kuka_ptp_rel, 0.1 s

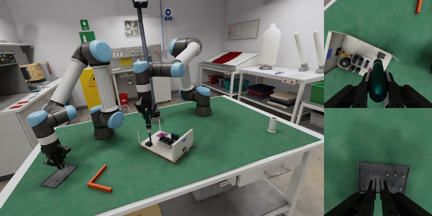R joints -52 -1 137 135 88 65, 392 -616 823, 1 4 -100, 89 -46 -1, 8. L joints 48 18 87 105 90 15, 364 -125 989, 0 0 -100, -55 -84 0, 30. Camera 1167 -251 1360, -89 24 -38, 29 95 -8

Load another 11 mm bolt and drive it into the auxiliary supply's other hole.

R: PTP_REL {A1 0.10, A2 1.07, A3 0.45, A4 1.77, A5 0.26, A6 0.16}
R: GRIP(9.0)
L: PTP_REL {A1 0.04, A2 0.08, A3 0.15, A4 0.22, A5 0.00, A6 0.04}
L: GRIP(19.9)
